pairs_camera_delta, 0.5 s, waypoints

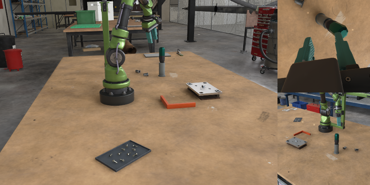R 85 -325 1593, 20 79 58, 63 -56 55, 40. Camera 1199, -2 -95 -32

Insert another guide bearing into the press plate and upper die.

position x=-62 y=+70 z=+128 rotation rx=-4.9 ry=-12.4 rz=+9.8
